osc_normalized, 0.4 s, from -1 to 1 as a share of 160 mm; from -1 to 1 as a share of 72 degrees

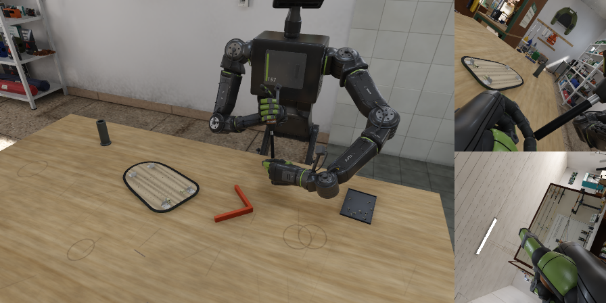R 404 61 321, 60 63 49, 62 -76 20, 0, tips 67 95 80, 22 35 71, 5 30 62, -11 29 65, -29 44 74. L 431 58 113, -80 -54 -25, -54 84 -7, 0, tips 18 -41 106, 19 -54 107, 7 -44 66, -10 -41 59, -22 -41 54. Base. Camera 1330 255 728, -78 -32 -54, -38 93 0

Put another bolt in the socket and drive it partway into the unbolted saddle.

[-0.003, 0.005, 0.001, 0.000, 0.000, 0.000, 1.00, 0.000, 0.000, 0.000, 0.003, -0.002, -0.008, 0.000, 0.000, 0.000, 0.000, 0.000, 0.000, 0.000, 0.000, 0.000, 0.001, 0.000, 0.001, 0.009, 0.006, -0.017, 1.00, 0.000, 0.000, 0.000, 0.000, 0.000, 0.000, 0.000, 0.000, 0.000, 0.000, 0.000, 0.000, 0.000, 0.000, 0.000, 0.000, 0.000, 0.000]
